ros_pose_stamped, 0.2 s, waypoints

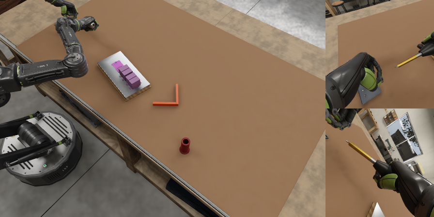R 616 -135 887, 41 -24 -88, 90 26 35, 0, tips 36 64 103, 20 35 72, 6 34 72, -9 30 68, -20 29 65. L 599 55 873, -22 -44 -87, -97 7 21, 0, tips 17 -41 105, 19 -51 108, 6 -44 67, -10 -42 60, -21 -40 55. Base. Camera -36 -1171 1863, 42 35 -84, 64 -77 0
right_pose: {position: {x: 0.6158, y: -0.1354, z: 0.8867}, orientation: {x: 0.609, y: 0.754, z: 0.035, w: 0.244}}
right_gripper: {position: 0.0000}
right_thumb: {thumb_x: 0.0365, thumb_y: 0.0639, thumb_z: 0.1030}
right_index: {index_x: 0.0196, index_y: 0.0350, index_z: 0.0722}
right_middle: {middle_x: 0.0057, middle_y: 0.0343, middle_z: 0.0719}
right_ring: {ring_x: -0.0091, ring_y: 0.0298, ring_z: 0.0677}
right_little: {little_x: -0.0202, little_y: 0.0288, little_z: 0.0655}
left_pose: {position: {x: 0.5992, y: 0.0554, z: 0.8725}, orientation: {x: 0.678, y: -0.690, z: 0.082, w: 0.240}}
left_gripper: {position: 0.0000}
left_thumb: {thumb_x: 0.0171, thumb_y: -0.0414, thumb_z: 0.1055}
left_index: {index_x: 0.0195, index_y: -0.0507, index_z: 0.1077}
left_middle: {middle_x: 0.0060, middle_y: -0.0435, middle_z: 0.0675}
left_ring: {ring_x: -0.0100, ring_y: -0.0417, ring_z: 0.0602}
left_little: {little_x: -0.0212, little_y: -0.0403, little_z: 0.0547}
base: {forward: 0.0000, left: 0.0000, turn_left: 0.000}

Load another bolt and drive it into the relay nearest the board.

right_pose: {position: {x: 0.6116, y: -0.1757, z: 0.8987}, orientation: {x: 0.603, y: 0.752, z: -0.009, w: 0.266}}
right_thumb: {thumb_x: 0.0340, thumb_y: 0.0735, thumb_z: 0.0971}
right_index: {index_x: 0.0207, index_y: 0.0430, index_z: 0.0551}
right_middle: {middle_x: 0.0062, middle_y: 0.0412, middle_z: 0.0538}
right_ring: {ring_x: -0.0102, ring_y: 0.0399, ring_z: 0.0492}
right_little: {little_x: -0.0213, little_y: 0.0396, little_z: 0.0483}
left_pose: {position: {x: 0.6105, y: 0.0927, z: 0.8519}, orientation: {x: 0.674, y: -0.706, z: 0.087, w: 0.197}}
left_thumb: {thumb_x: 0.0175, thumb_y: -0.0364, thumb_z: 0.1059}
left_index: {index_x: 0.0184, index_y: -0.0573, index_z: 0.1071}
left_middle: {middle_x: 0.0060, middle_y: -0.0420, middle_z: 0.0717}
left_ring: {ring_x: -0.0100, ring_y: -0.0417, ring_z: 0.0621}
left_little: {little_x: -0.0212, little_y: -0.0403, little_z: 0.0571}
base: {forward: 0.0000, left: -0.0001, turn_left: 0.000}
